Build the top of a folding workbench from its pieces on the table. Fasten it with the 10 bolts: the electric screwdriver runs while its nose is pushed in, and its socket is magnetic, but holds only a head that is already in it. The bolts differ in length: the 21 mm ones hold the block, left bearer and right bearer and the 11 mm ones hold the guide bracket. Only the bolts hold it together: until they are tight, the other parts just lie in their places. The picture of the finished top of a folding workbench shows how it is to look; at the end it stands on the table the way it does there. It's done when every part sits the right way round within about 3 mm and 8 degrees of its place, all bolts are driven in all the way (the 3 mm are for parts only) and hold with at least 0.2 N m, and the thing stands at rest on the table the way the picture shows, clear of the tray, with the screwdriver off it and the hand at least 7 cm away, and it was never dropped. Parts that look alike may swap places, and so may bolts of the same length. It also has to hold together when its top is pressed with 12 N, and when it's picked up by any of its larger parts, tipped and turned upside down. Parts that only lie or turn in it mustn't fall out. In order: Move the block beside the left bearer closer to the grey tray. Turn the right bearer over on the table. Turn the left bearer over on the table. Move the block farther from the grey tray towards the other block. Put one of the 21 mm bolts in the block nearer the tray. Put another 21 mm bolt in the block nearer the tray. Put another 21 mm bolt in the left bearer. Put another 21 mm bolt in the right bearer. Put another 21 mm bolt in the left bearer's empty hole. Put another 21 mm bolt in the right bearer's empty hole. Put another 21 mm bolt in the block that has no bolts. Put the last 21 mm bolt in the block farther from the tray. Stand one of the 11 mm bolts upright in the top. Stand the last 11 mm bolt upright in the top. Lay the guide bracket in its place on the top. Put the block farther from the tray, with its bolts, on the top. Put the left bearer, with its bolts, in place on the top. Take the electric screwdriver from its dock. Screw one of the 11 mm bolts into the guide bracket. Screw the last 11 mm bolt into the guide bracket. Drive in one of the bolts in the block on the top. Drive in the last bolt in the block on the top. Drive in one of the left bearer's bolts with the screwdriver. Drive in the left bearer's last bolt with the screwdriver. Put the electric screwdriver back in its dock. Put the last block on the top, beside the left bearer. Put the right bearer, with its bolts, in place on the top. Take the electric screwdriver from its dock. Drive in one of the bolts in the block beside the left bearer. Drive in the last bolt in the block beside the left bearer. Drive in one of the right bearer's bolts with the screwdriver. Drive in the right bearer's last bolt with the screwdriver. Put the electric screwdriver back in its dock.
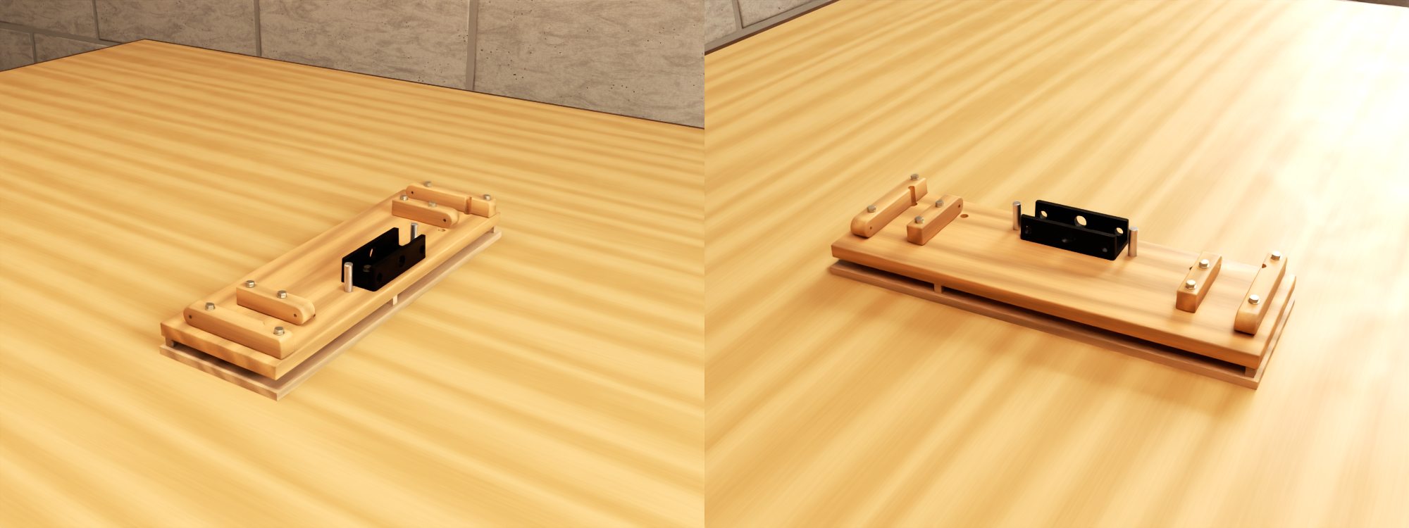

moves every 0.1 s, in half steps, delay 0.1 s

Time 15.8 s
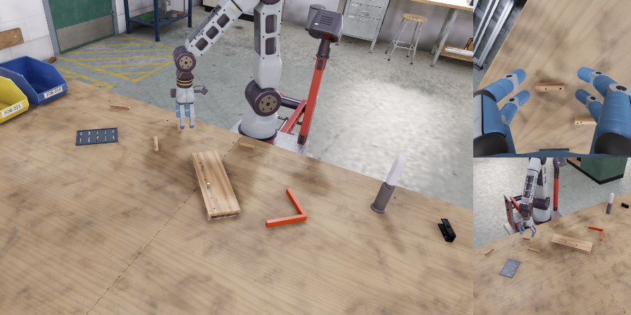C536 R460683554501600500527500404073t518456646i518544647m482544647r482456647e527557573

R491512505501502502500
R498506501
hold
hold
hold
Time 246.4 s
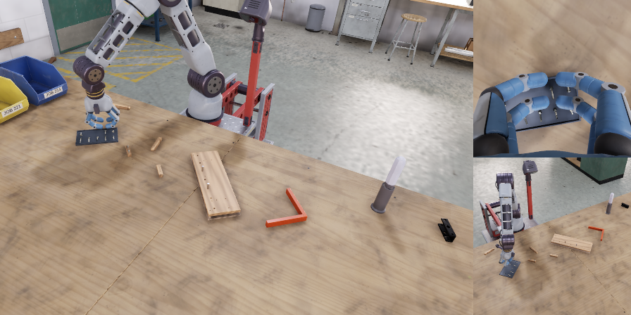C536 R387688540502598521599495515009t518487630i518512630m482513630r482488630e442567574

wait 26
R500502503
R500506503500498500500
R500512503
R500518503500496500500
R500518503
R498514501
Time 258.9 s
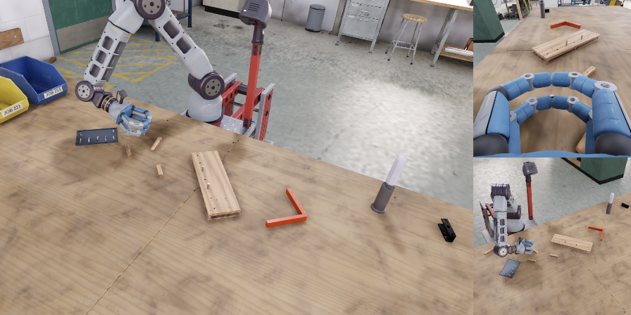C536 R434673517586531459457500410000t518494630i518505630m482506630r482494630e427577572

R528512493485552481500
R522518498489540486500
R514522502491526492500
R508520501495512497500
R504514499499504498500
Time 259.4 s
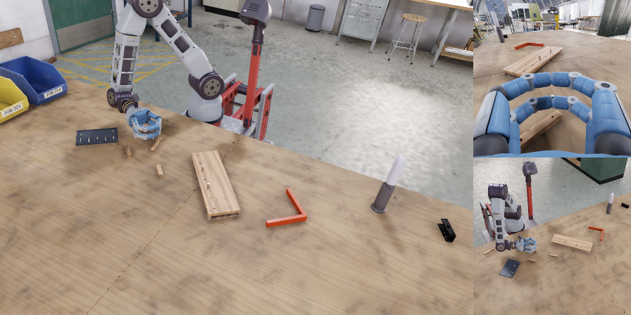C536 R439676514565513425424500435000t518494630i518505630m482506630r482494630e424578575

hold
R500502500
hold
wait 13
R500502500
R499508498
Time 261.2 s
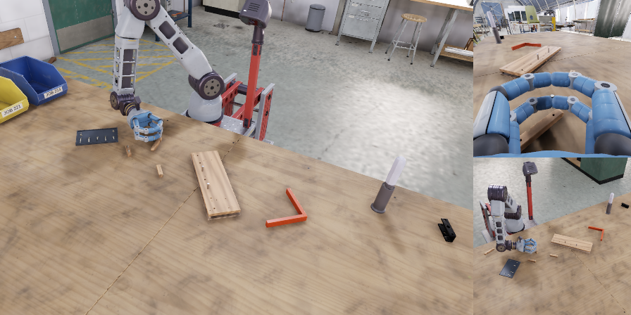C536 R440678514564512424423500436000t518494630i518505630m482506630r482494630e422580574

R497514500
R500518500
R500516500
R500512500
R500508500
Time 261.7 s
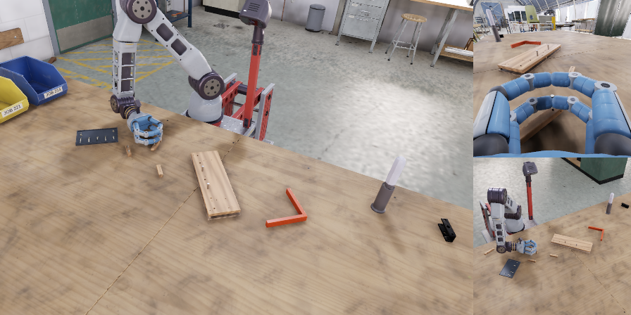C536 R439682514564512424423500436000t518494630i518505630m482506630r482494630e419582573

hold
hold
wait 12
R500502500
R500504500
hold
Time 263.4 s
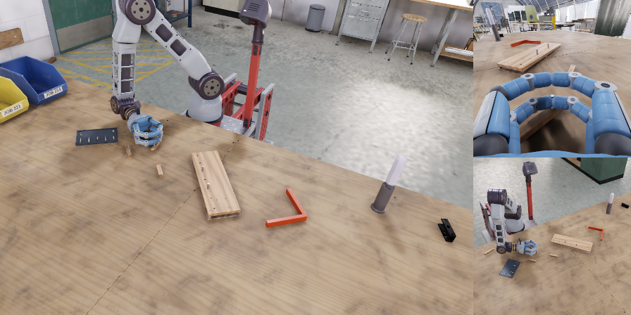C536 R440683514564512424423500436000t518494630i518505630m482506630r482494630e418583572

hold
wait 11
R500502500e505502503
R500504500
R500504500
R500502500
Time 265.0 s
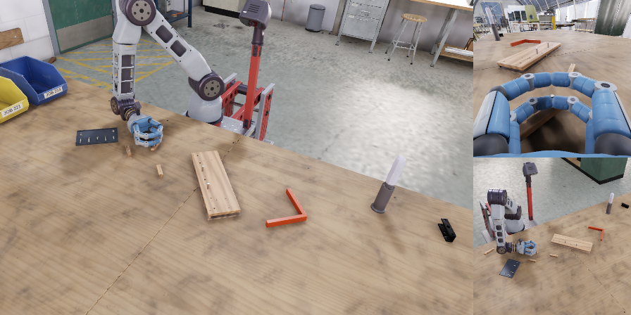C536 R440683514564512424423500436000t518494630i518505630m482506630r482494630e419584572

hold
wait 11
Rt500503498i500495497m500495497r500505497
Rt500497499i500502499m500502499r500498499
Rt500493500i500508500m500508500r500492500
Rt500492501i500509501m500509501r500491501
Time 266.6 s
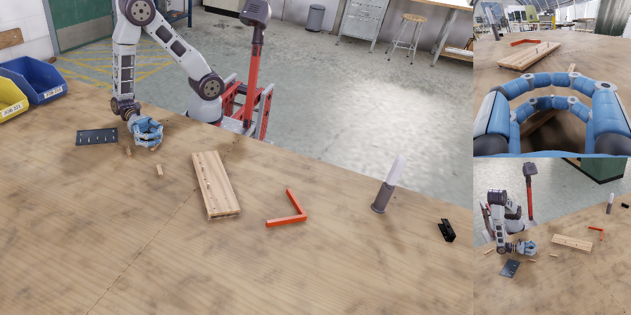C536 R440684514564512424423500436000t518493630i518506630m482506630r482494630e418584572

Ri500507501
hold
hold
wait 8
R500496500
R500490500
